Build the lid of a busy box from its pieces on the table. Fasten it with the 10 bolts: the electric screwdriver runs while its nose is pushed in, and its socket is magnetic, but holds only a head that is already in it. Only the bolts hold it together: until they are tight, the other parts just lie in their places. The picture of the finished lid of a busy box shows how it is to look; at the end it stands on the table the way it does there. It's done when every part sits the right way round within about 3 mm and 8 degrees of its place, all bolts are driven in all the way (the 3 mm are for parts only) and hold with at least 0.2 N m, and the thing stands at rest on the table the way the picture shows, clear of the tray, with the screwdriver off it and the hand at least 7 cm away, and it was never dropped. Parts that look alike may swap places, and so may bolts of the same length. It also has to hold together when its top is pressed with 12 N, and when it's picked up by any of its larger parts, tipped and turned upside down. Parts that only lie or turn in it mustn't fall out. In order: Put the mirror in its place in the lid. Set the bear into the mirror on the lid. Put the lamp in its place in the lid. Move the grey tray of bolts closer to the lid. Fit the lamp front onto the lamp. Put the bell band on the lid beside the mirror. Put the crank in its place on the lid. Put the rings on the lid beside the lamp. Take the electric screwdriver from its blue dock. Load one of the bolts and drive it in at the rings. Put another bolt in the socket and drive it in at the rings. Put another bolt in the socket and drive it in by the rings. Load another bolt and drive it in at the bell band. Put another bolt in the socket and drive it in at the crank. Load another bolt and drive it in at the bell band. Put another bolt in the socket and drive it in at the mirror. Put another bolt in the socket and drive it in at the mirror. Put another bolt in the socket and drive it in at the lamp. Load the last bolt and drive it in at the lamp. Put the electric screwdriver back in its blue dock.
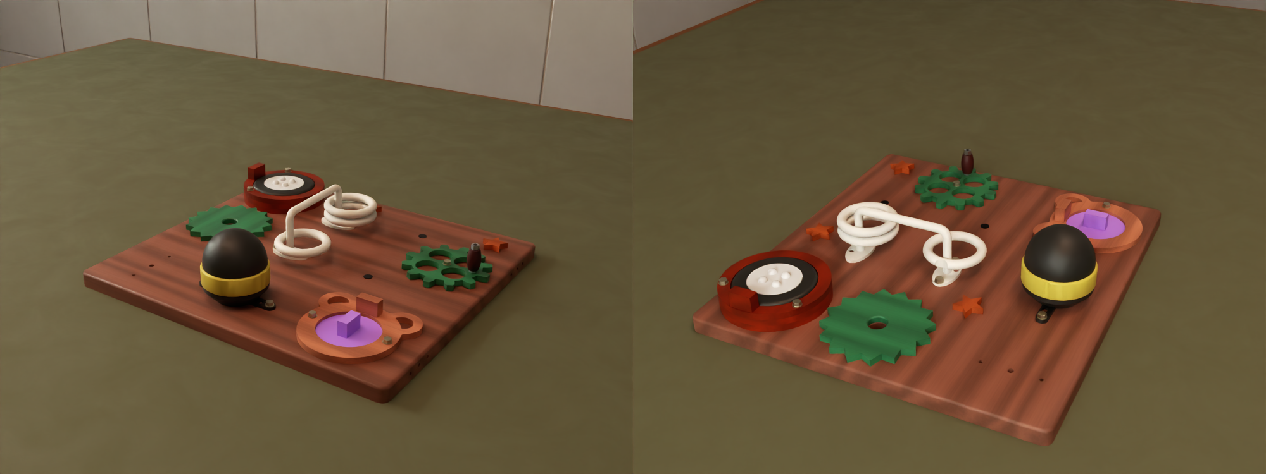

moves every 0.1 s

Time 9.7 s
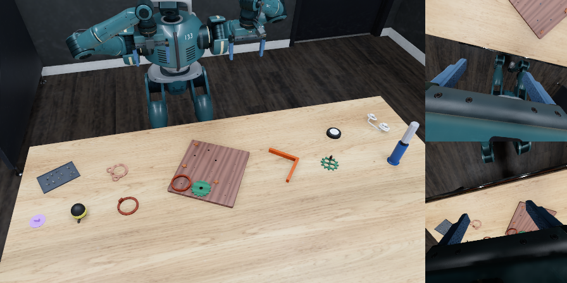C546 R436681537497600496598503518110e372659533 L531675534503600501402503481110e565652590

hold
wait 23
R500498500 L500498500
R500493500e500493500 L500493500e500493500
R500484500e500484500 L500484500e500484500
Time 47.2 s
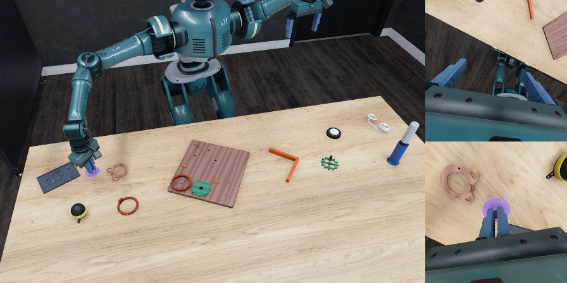C546 R385749452498600504460503408007e378676524 L585656544502600501409503459110e604633608

B508526487
B507522489
B505518491
B503513493
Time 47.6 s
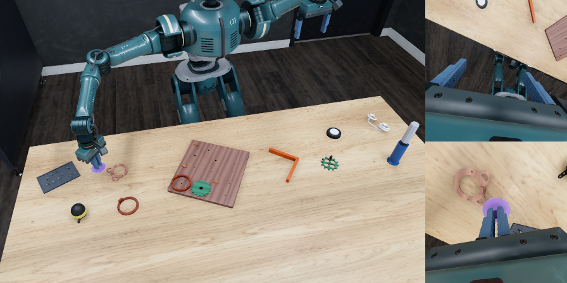C546 R389749457498600504457503410007e385676529 L592656542502600501407503462110e614633605

B502508496
hold
hold
hold
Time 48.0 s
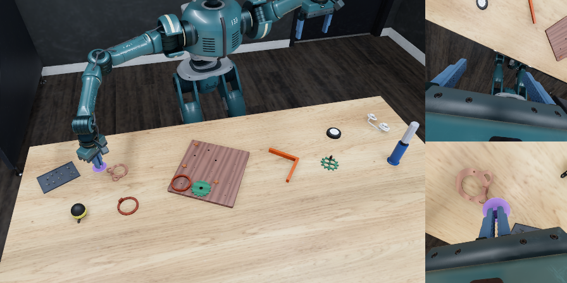C546 R390749457498600504457503410007e387676531 L593656542503600501407503463110e616633604

hold
hold
hold
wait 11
R503500500
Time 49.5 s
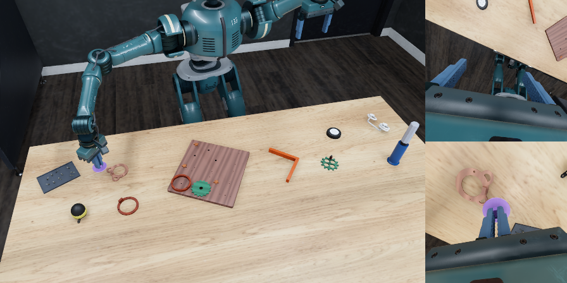C546 R390749457498600504457503410007e387676531 L593656542503600501407503463110e616633604

R508500501
R516500502
R526500504500499500500
R537501505
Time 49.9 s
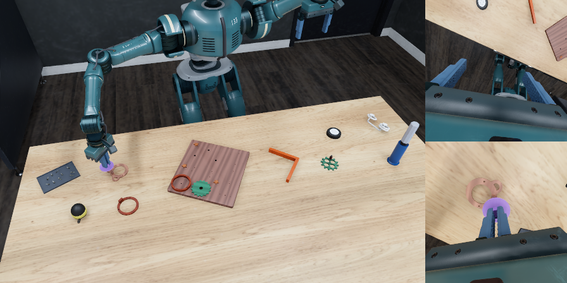C546 R399749459498600504457503410007e386676531 L593656542503600501407503463110e616633604

R546501506500499500500
R551501507
R551500508500498499500
R552500508
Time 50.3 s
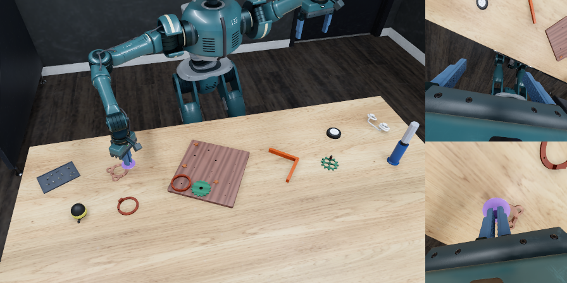C546 R420749462498600504459503409007e388676530 L593656542503600501407503463110e616633604

R552501508501499500500
R552501509501498500500e514497484
R550500508
R551500506
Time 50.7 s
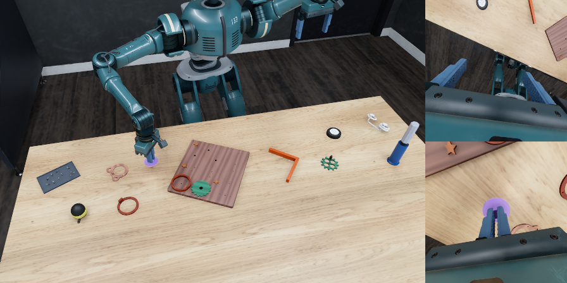C546 R443749465498600505461503408007e393675523 L593656542503600501407503463110e616632604

R552501506500499500500
R551501506500498500500
R550500508e525497481
R550499508500498499500 Le499502499
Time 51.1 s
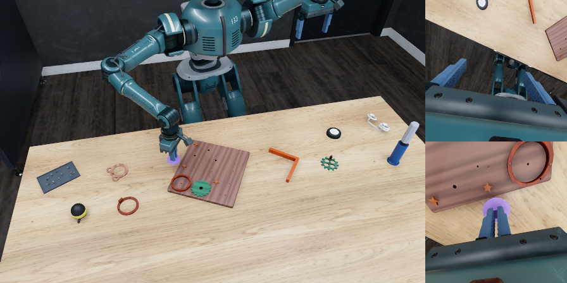C546 R465750468498600505463503407007e403675515 L593656542503600501407503463110e616632605

R550499506e530498481
R551500506500499500500
R552498506500499500500
R551500508500498500500
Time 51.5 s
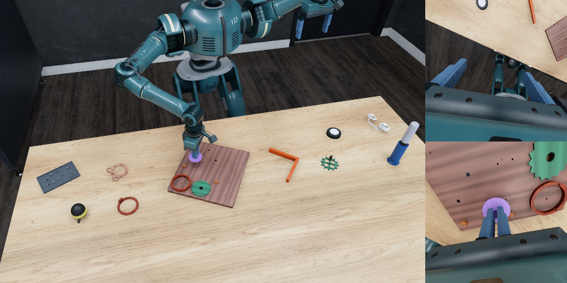C546 R487749471498600505465504406007e418675507 L593656542503600501407503463110e616632604

R553499508
R552499507500499500500
R552500508500498500500
R550502508
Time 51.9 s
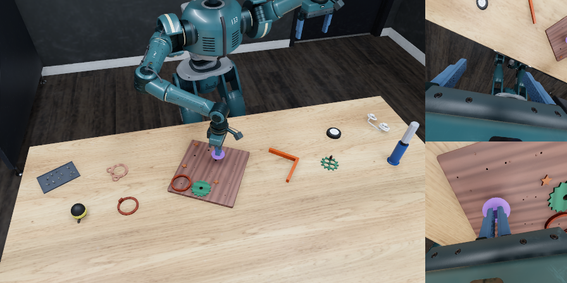C546 R510749474497600505467504406007e436677502 L593656542503600501407503463110e616632604

R545503507499499499500
R538506506e535502499
R529511504500499499500 Le499501500
R518513501
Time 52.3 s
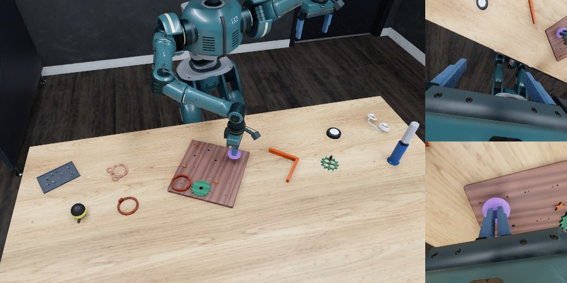C546 R525753477498600505468504405007e452679501 L593656542503600501407503463110e616632605

R508513500
R503506499
R500504500
Re502496500
